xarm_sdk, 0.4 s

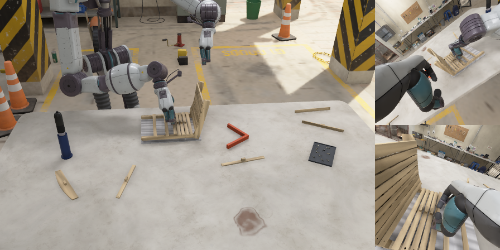R 582 -24 46, 18 17 -97, 77 -64 3, 5, tips 24 39 133, 27 72 136, 9 56 79. L 482 253 236, 0 0 -100, -77 64 0, 15, tips 24 -33 133, 26 -82 135, 9 -55 93. Base. Camera 1740 -897 966, -65 54 -54, 64 77 0
right.set_servo_cartesian([582.5, -24.1, 45.9, 178.3, -14.3, 50.7])
right.set_gripper_position(34)
right.move_thumb(24.4, 38.9, 132.9)
right.move_index(26.8, 72.3, 135.6)
right.move_middle(8.9, 55.8, 78.6)
left.set_servo_cartesian([481.6, 253.1, 235.7, -180.0, 0.1, -129.7])
left.set_gripper_position(105)
left.move_thumb(24.2, -33.3, 133.0)
left.move_index(25.9, -82.3, 134.9)
left.move_middle(8.7, -54.5, 93.0)
base.move(0.0, 0.0, 0.0)

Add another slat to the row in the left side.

right.set_servo_cartesian([581.5, -24.6, 43.8, 178.3, -14.3, 50.8])
right.set_gripper_position(0)
right.move_thumb(25.5, 43.0, 132.0)
right.move_index(27.8, 67.8, 133.6)
right.move_middle(9.0, 56.3, 78.1)
left.set_servo_cartesian([481.5, 253.1, 235.5, -180.0, 0.0, -129.7])
left.move_thumb(24.1, -33.5, 133.0)
left.move_middle(8.7, -54.6, 93.0)
